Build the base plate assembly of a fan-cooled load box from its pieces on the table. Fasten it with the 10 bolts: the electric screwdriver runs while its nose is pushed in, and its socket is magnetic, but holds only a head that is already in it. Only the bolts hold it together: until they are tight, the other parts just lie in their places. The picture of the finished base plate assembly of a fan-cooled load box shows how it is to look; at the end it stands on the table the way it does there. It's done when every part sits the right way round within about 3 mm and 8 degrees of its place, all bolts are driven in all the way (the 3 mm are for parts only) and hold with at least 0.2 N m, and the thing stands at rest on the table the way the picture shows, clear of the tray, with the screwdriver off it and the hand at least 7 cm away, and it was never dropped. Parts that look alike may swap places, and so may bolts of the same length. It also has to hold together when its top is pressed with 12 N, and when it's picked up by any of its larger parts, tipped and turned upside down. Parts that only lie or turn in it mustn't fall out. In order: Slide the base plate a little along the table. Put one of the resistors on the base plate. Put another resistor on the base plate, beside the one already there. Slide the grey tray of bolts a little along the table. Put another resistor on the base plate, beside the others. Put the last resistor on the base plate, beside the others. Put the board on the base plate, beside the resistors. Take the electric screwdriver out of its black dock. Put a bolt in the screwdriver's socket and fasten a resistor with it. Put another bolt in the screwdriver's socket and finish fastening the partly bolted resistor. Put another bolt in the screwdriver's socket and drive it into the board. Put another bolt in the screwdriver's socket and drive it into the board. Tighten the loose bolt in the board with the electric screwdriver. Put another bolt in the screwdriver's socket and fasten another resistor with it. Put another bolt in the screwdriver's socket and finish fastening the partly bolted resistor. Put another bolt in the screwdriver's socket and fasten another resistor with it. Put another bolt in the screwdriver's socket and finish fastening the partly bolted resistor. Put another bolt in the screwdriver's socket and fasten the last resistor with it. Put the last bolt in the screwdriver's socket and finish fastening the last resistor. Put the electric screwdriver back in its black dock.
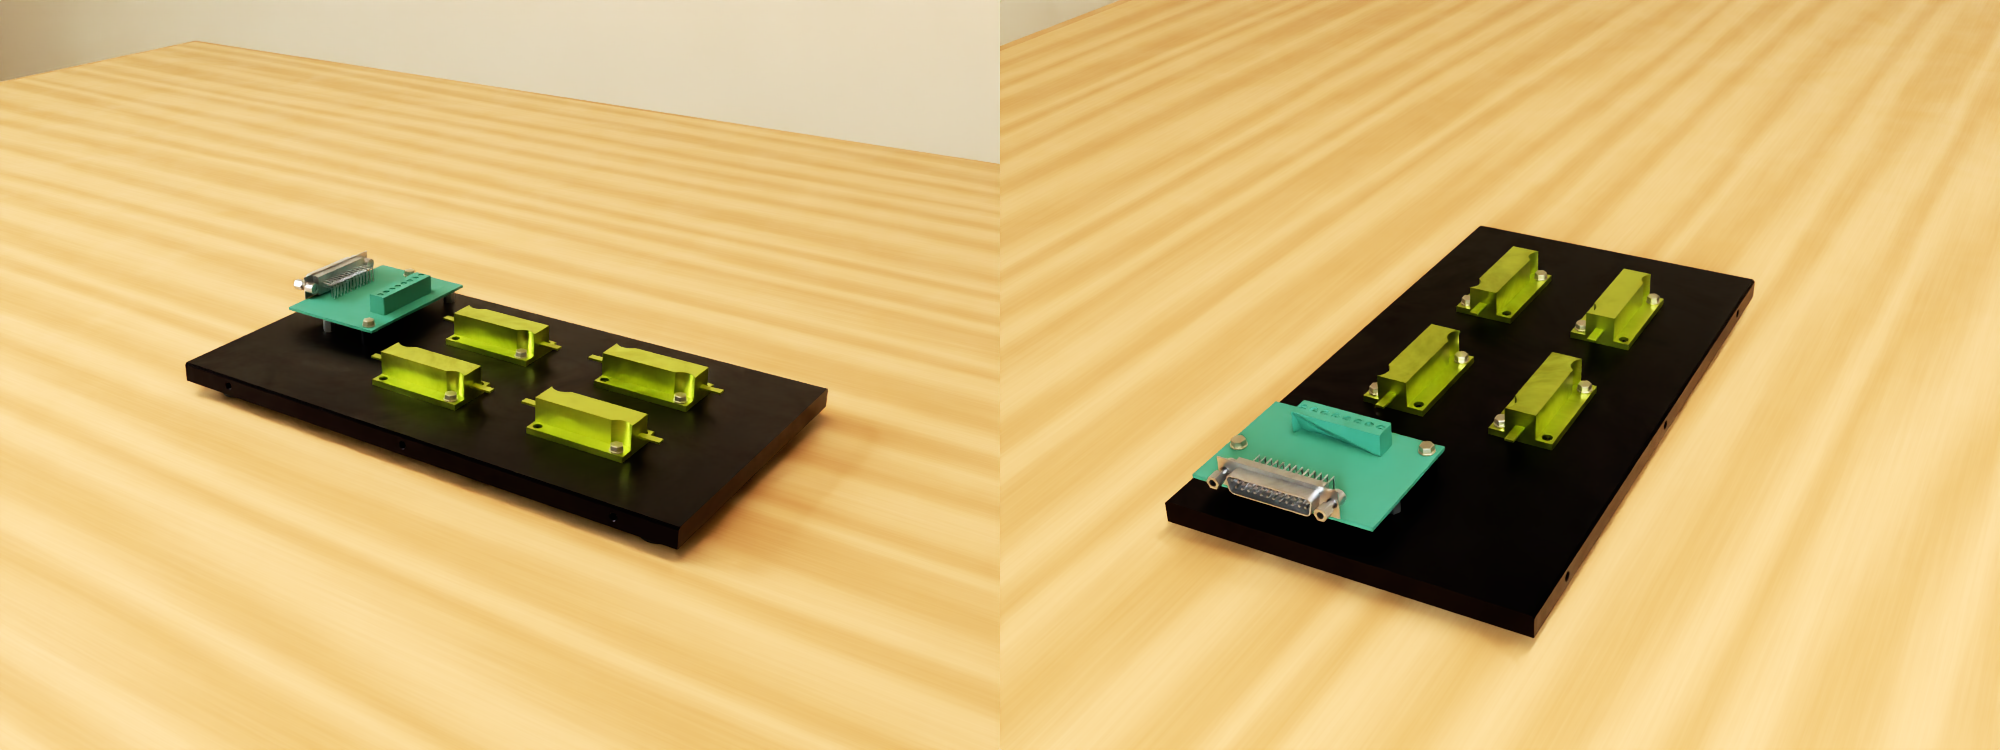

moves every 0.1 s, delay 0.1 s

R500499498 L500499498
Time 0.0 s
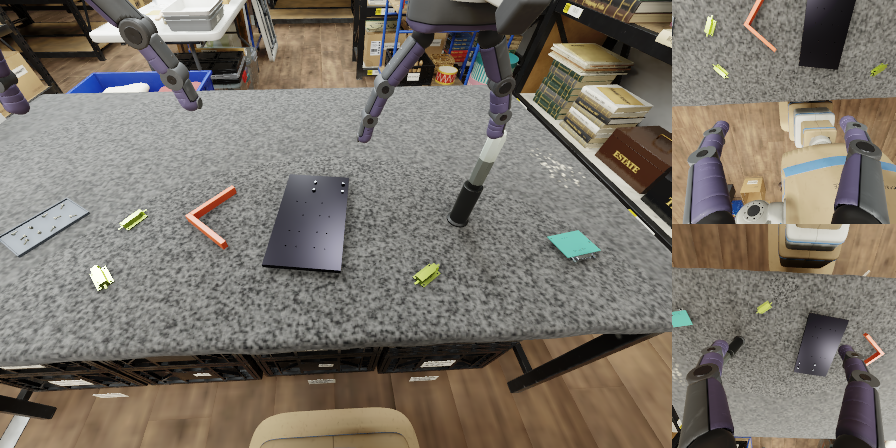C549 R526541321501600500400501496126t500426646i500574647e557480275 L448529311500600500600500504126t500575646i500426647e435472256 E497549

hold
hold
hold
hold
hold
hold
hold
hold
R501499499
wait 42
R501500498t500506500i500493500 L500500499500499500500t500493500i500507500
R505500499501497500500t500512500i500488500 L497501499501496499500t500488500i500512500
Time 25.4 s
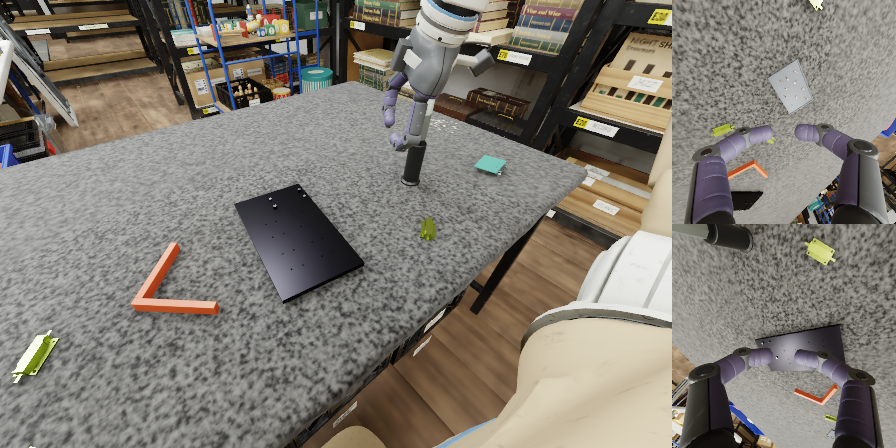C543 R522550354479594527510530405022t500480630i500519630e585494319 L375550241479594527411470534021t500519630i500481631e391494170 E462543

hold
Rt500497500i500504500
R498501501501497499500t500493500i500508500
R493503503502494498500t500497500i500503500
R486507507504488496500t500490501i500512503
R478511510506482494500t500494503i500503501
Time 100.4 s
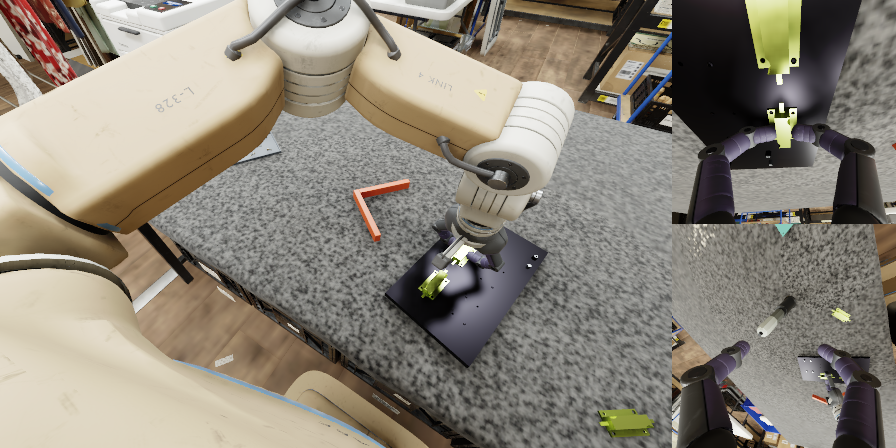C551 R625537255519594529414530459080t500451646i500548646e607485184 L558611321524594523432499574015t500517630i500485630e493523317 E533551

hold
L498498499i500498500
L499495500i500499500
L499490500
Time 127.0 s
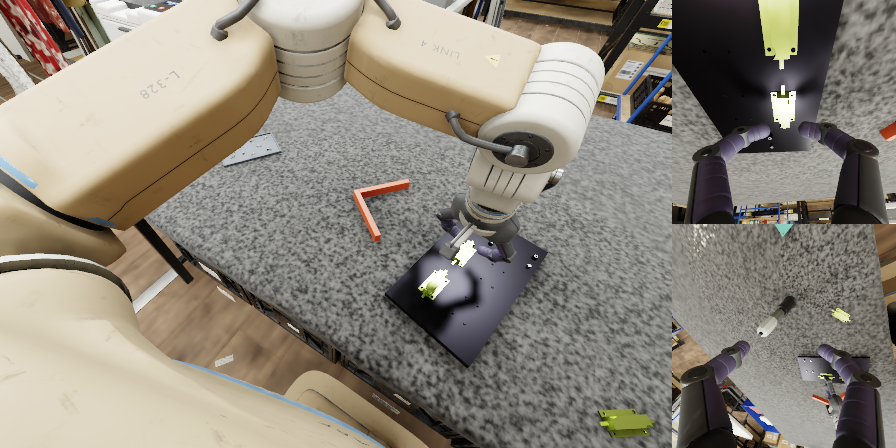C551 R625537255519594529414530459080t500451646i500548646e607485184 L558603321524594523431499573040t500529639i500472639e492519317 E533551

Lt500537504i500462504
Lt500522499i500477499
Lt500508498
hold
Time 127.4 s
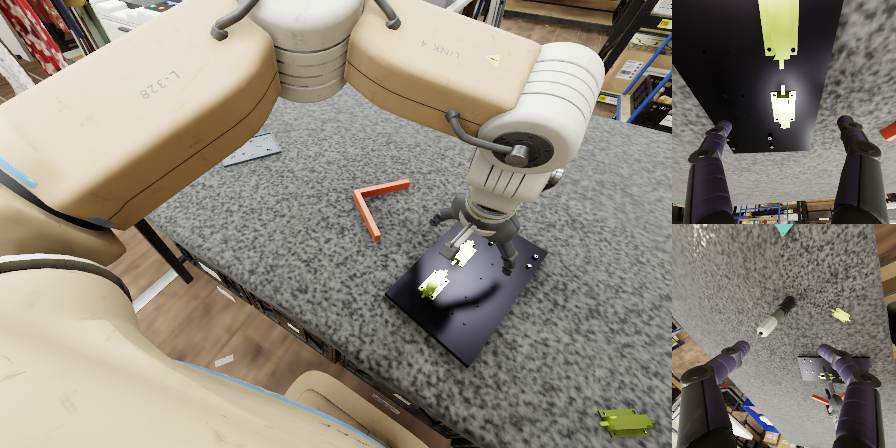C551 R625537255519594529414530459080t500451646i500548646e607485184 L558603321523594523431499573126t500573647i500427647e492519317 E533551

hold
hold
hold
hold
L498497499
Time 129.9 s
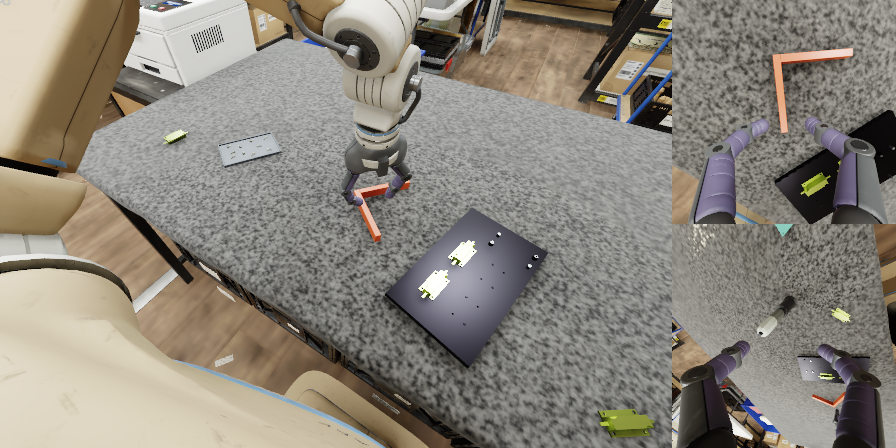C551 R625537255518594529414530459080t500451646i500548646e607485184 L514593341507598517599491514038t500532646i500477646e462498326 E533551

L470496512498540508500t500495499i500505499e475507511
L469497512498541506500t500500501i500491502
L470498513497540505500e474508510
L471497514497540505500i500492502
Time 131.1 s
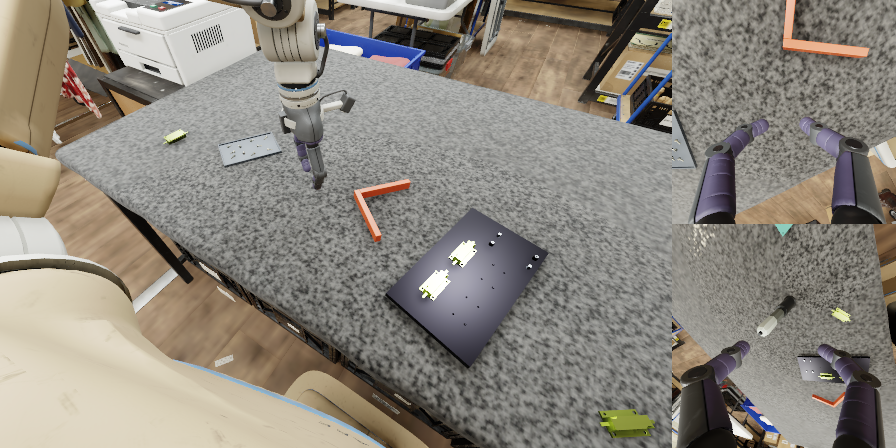C551 R625537255519594529414530459080t500451646i500548646e607485183 L488590354504600502541500409035t500527646i500474647e437502333 E533551

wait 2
B500501500
B500507500
B500517500
B500528500
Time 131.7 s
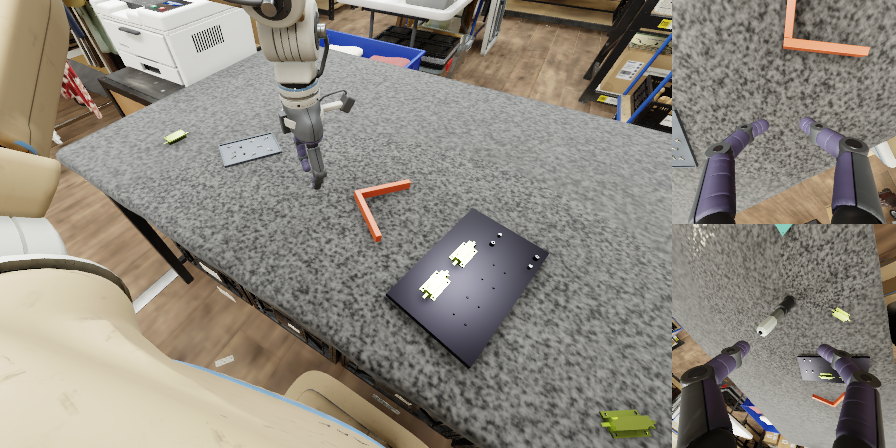C551 R625538255518594529414530459080t500451646i500548646e607485184 L487590354504600502541500409035t500527646i500474647e436502333 E533551

B500539500
B500548500
B500555500
L500499499 B500561500
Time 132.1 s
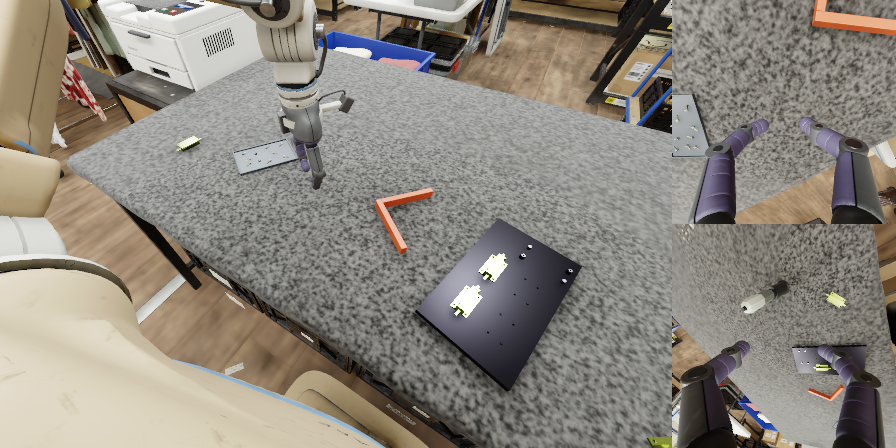C551 R625537255519594529414530459080t500451646i500548646e607485184 L487591354504600502541500409035t500527646i500474647e436502333 E533551

B500565500
B500569500
B500568500
B501566500
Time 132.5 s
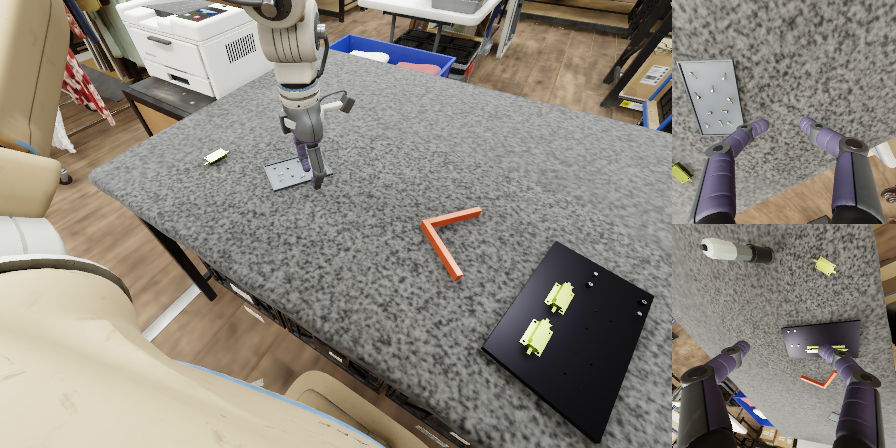C551 R625537255519594529414530459080t500451646i500548646e607485184 L488591354504600502541500409035t500527646i500474647e436502333 E533551

B501560500
B500555499
B500545500
B500537500
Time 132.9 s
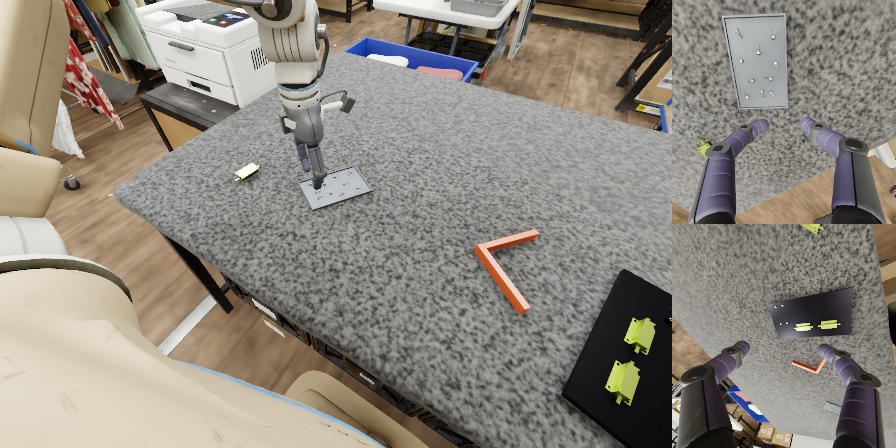C551 R625537255519594529414530459080t500451646i500548646e608485183 L488591354504600502541500409035t500527646i500474647e437502332 E533551

B500526500
B500514500
hold
hold
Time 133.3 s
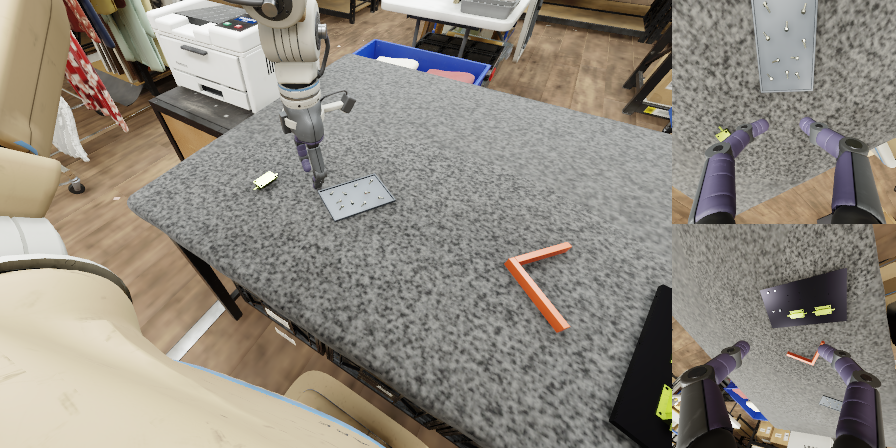C551 R625537255519594529414530459080t500451646i500548646e608485183 L488591354504600502541500409035t500527646i500474647e438502332 E533551

hold
hold
hold
hold
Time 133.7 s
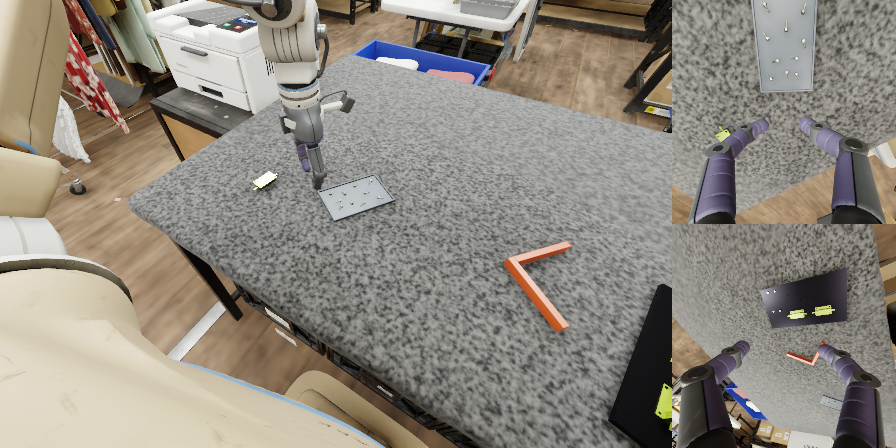C551 R625537255519594529414530459080t500451646i500548646e607485184 L488591354504600502541500409035t500527646i500474647e437502333 E533551

hold
hold
hold
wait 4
L500501498
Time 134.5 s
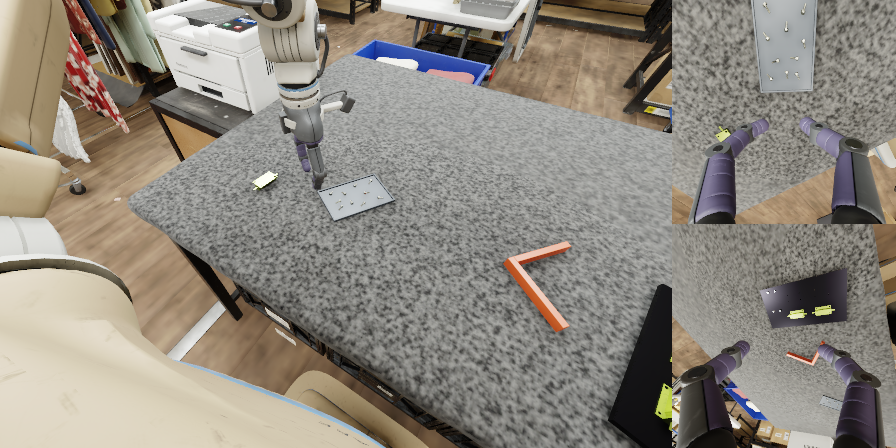C551 R625537255519594529414530459080t500451646i500548646e607485184 L488591354504600502541500409035t500527646i500474647e437502333 E533551

L501505497
L501509497
L502511497
L502512497
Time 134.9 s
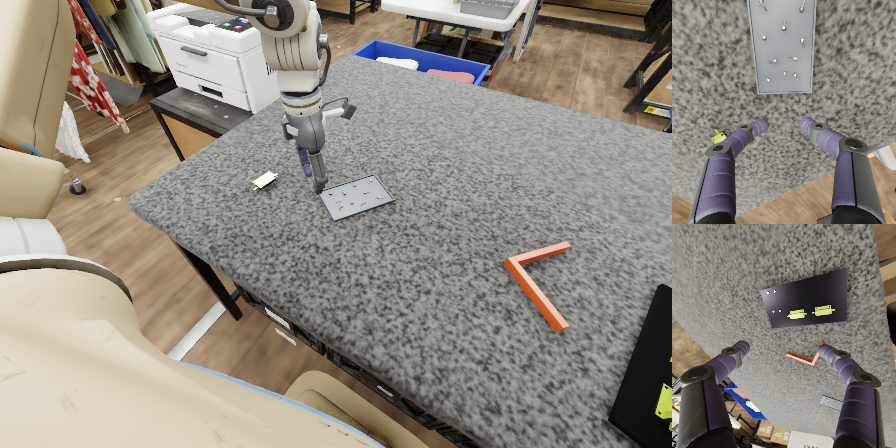C551 R625537255519594529414530459080t500451646i500548646e607485183 L488594353504600502541500409035t500527646i500474647e437503333 E533551

L503513497
L502511498e504512506
L501508499
L500504499
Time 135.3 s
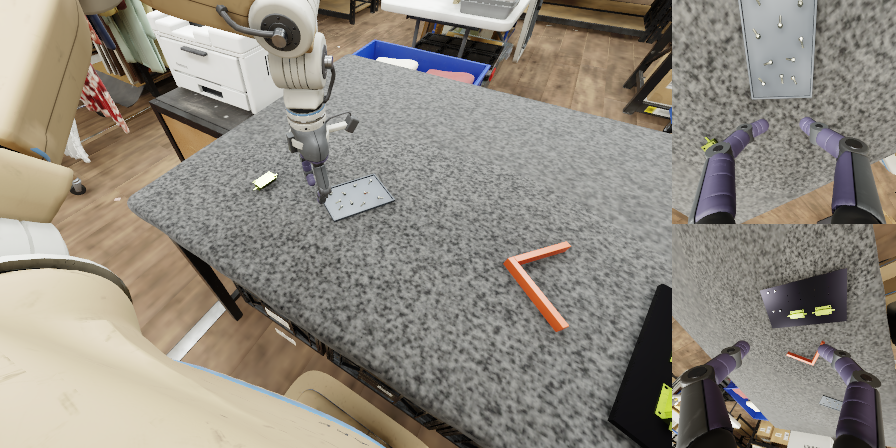C551 R625537255519594529414530459080t500451646i500548646e607485183 L490599352504600502541500409035t500527646i500474647e439507335 E533551

hold
hold
hold
hold
hold
hold
hold
hold
hold
hold
L499499499
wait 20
Lt500499500i500501500
L501500499
L503501500t500497500i500502500
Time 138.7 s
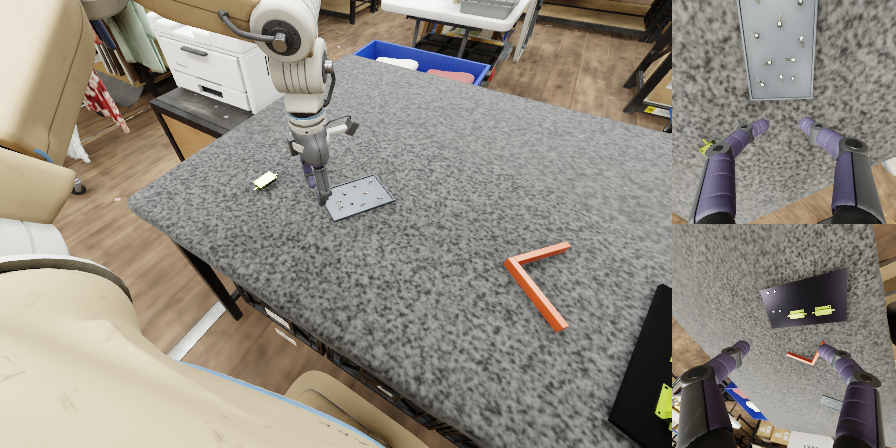C551 R625537255519594529414530459080t500451646i500548646e607485183 L490600352504600502541500409035t500526646i500474647e439508336 E533551

L507504501t500497499i500504499
L511508501t500494498i500508498
L513511501t500494498i500509497
L513513501500500500500i500507498
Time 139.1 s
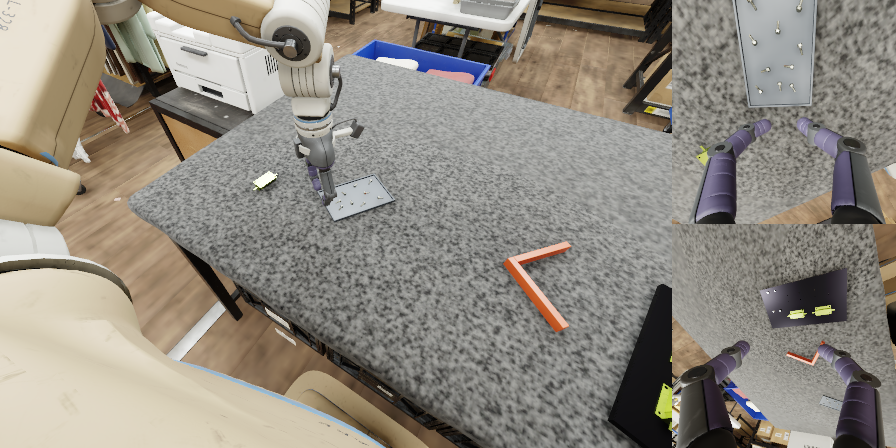C551 R625537255519594529414530459080t500451646i500548646e607485183 L493602353504600502541500409027t500522645i500479646e442510336 E533551

L511513501t500496500i500505499
L507512500t500497500i500504500
L502508499t500497500i500504500
L500505499t500503502i500495503
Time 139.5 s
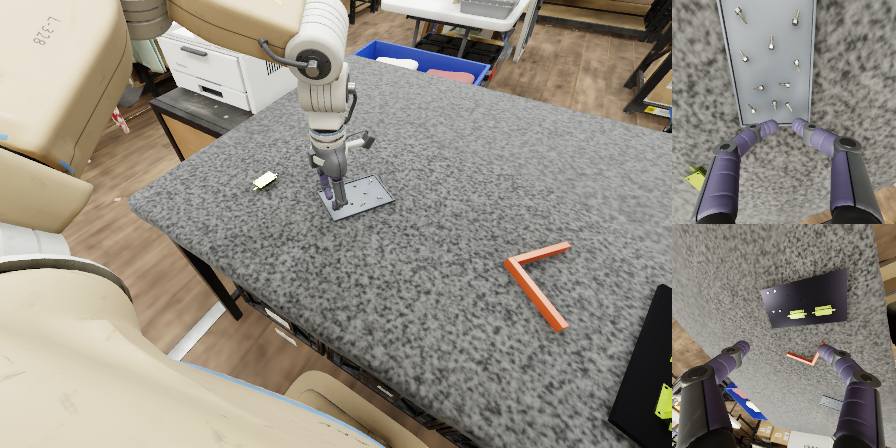C551 R625537255519594529414530459080t500451646i500548646e607485183 L498608353504600501541500409013t500517644i500486644e448514337 E533551

hold
L499500500i500494502
hold
hold
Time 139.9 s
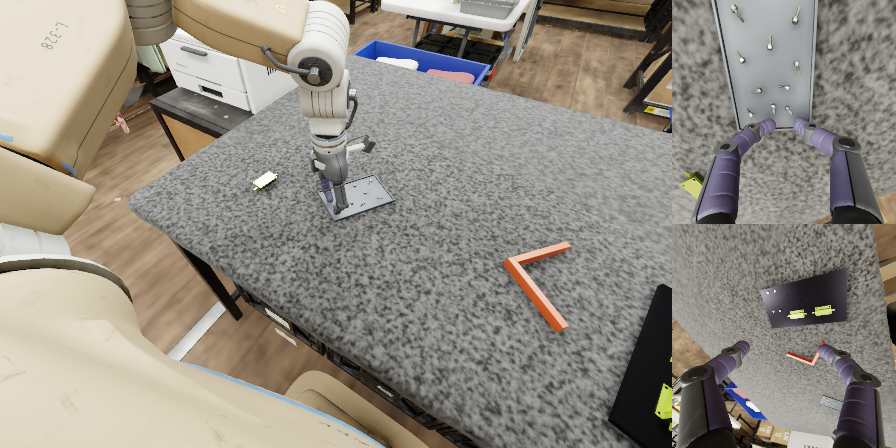C551 R625537255519594529414530459080t500451646i500548646e607485183 L498610353504600502541500409020t500519646i500482647e448515338 E533551

L499499499
hold
L499500499
L499502500
L499503500
L499502499
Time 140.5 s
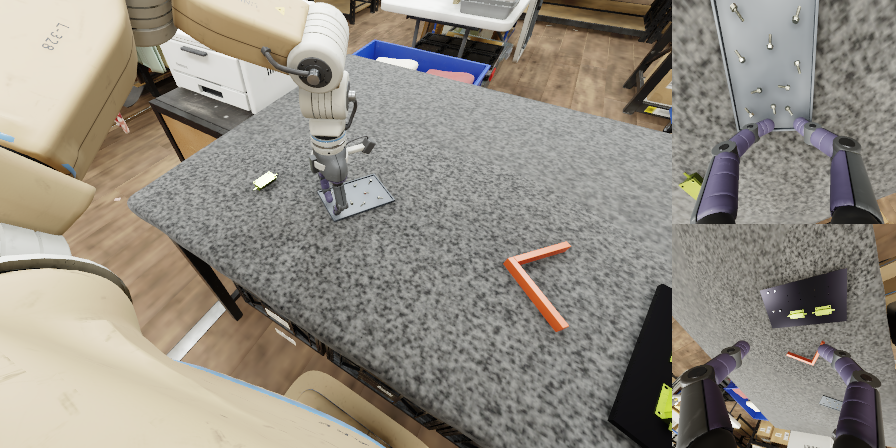C551 R625537255519594529414530459080t500451646i500548646e607485183 L498611353504600502541500409021t500519646i500481647e448515338 E533551

L499499499
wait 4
Lt500501500
hold
hold
hold
L498500499
L496501498
L494501496
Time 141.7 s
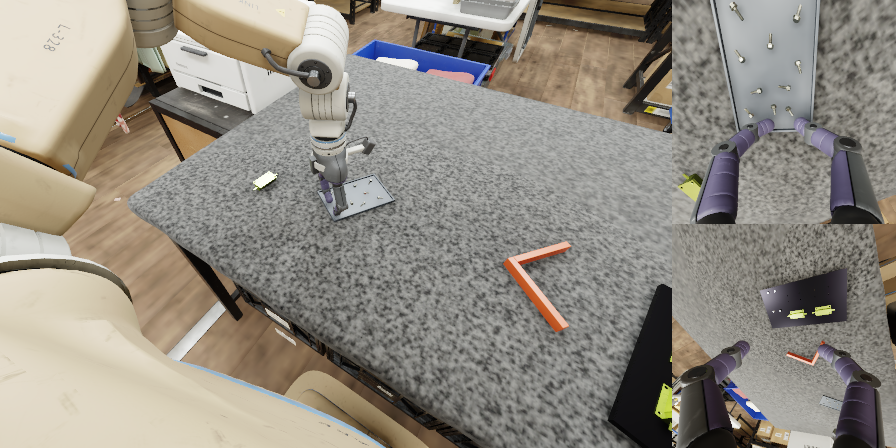C551 R625537255519594529414530459080t500451646i500548646e607485183 L498611353504600502541500409022t500520646i500481647e448515338 E533551

L491501494
L487502491
L481502487499500501500
L476502483
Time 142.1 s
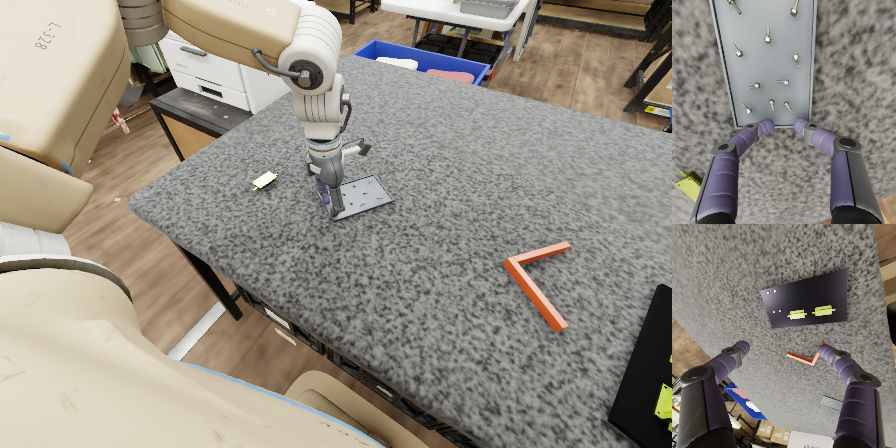C551 R625538255518594529414530459080t500451646i500548646e607485183 L496611352505600503541500409022t500519646i500481646e445515338 E533551

L474503482
L473503482
L475503483
L481502487i500501501
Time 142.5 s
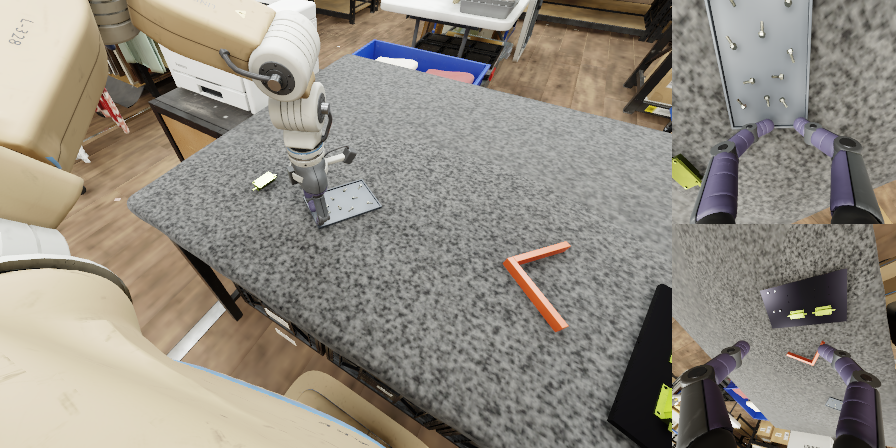C551 R625537255519594529414530459080t500451646i500548646e607485183 L488611346505600503540500408022t500520646i500480646e437514338 E533551

L486502490
L489502492
hold
L493503496
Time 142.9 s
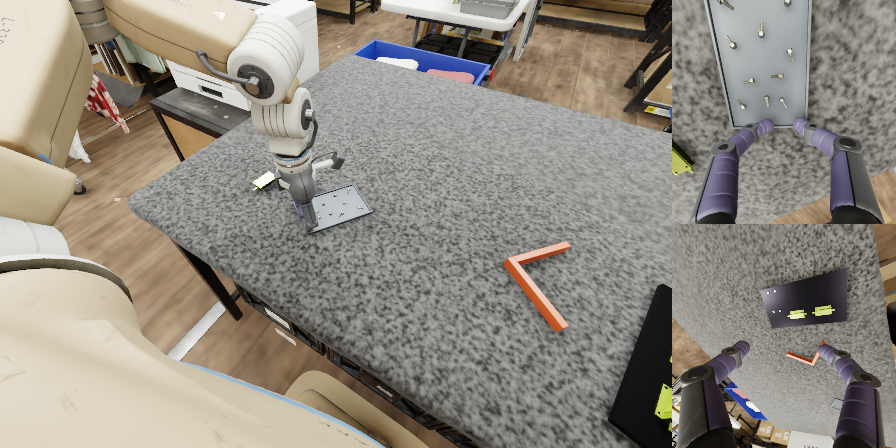C551 R625537255518594529414530459080t500451646i500548646e607485183 L484611343505600503540500409022t500519646i500480647e433514338 E533551

hold
hold
Li500502500e494522506
hold
L495502497
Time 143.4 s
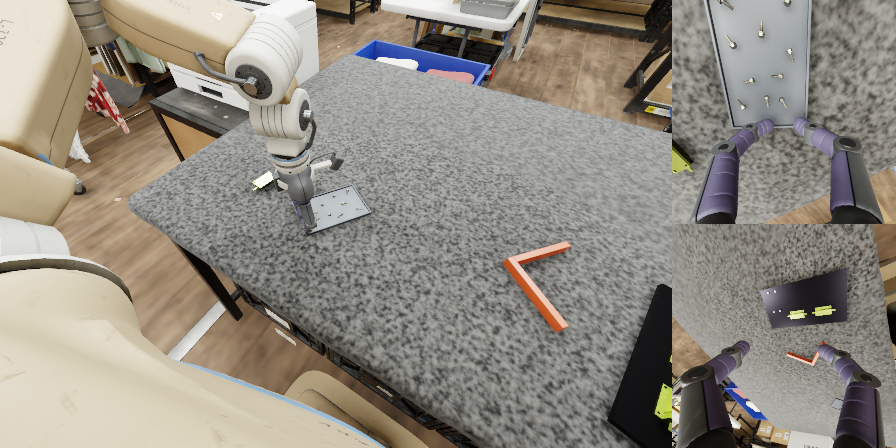C551 R625537255519594529414530459080t500451646i500548646e607485183 L483611342505600503540500408022t500519646i500480647e431517339 E533551

L496501498
L496498498
L495493498
L494487497i500502500
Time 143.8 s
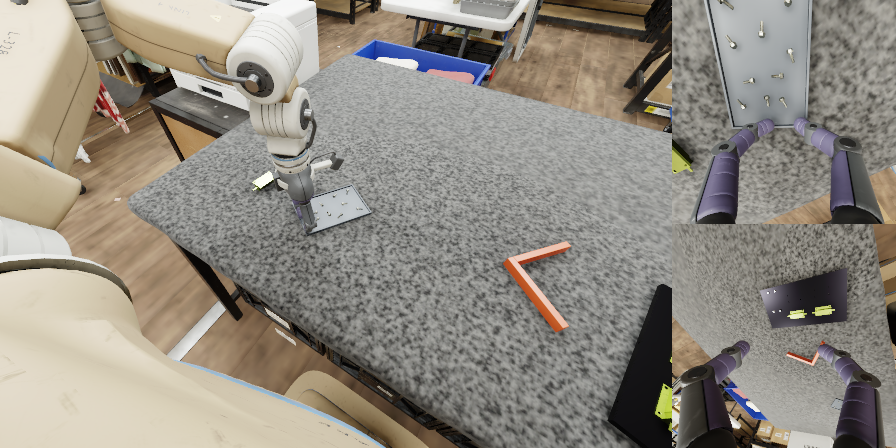C551 R625537255519594529414530459080t500451646i500548646e607485183 L483611342504600502540500409022t500520646i500481647e431519339 E533551

L491482495
L490481495i500499500
L488483494
L489486494
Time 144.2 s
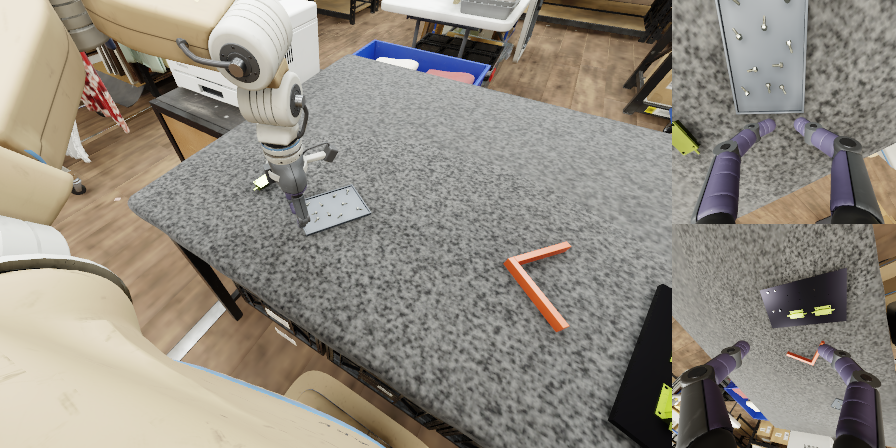C551 R625537255519594529414530459080t500451646i500548646e607485184 L480605341504600502541500409021t500520646i500482647e428516338 E533551

L491490496e493492496
L494493497
hold
hold
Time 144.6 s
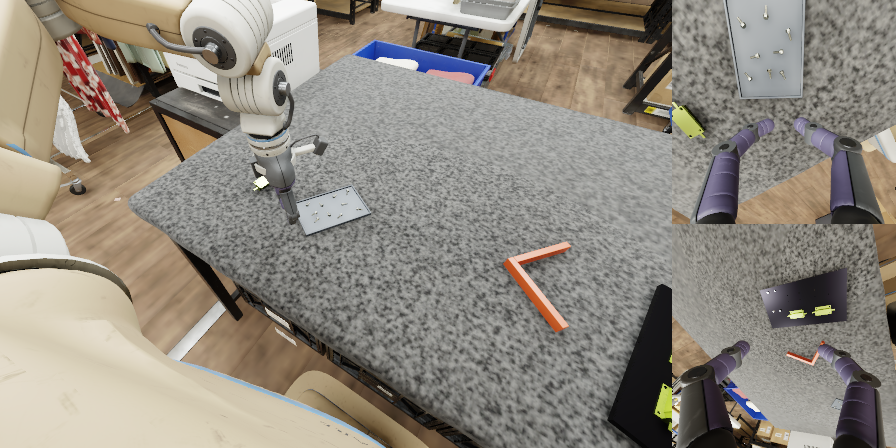C551 R625538255519594529414530459080t500451646i500548646e608485184 L477600339504600501541500409022t500520646i500481647e423513336 E533551

hold
hold
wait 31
Lt500505502i500495502
Lt500521505i500478504
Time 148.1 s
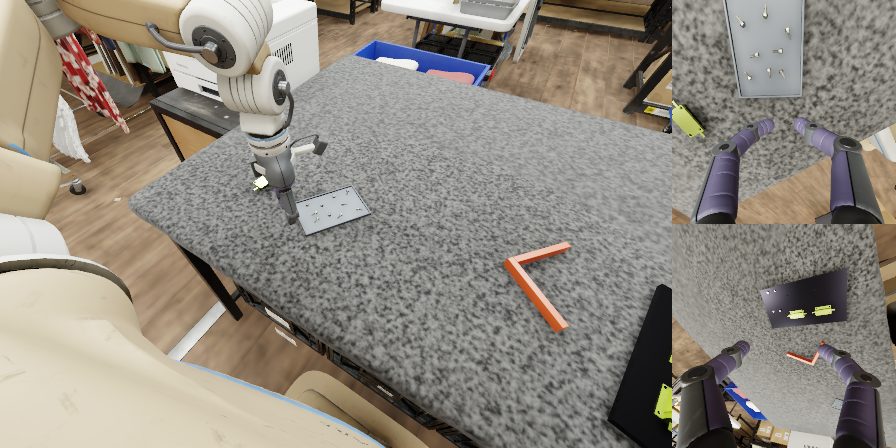C551 R625538255519594529414530459080t500451646i500548646e608485184 L476600339504600501541500409022t500520646i500481647e424513336 E533551

Lt500536504i500466504
Lt500543499i500456499
Lt500532495i500468496
Li500479495
